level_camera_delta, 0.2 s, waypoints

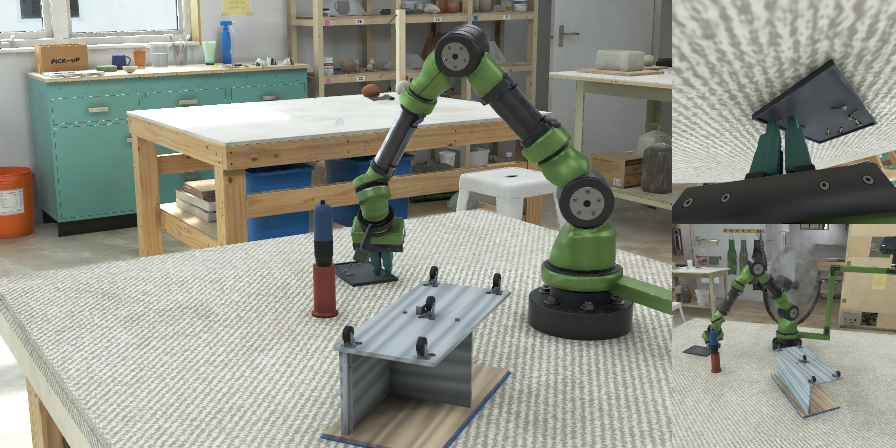R 84 517 1813, 11 83 55, -98 0 20, 10. Camera 540, 0 23 97, 100 2 0

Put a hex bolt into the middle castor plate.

R501503500
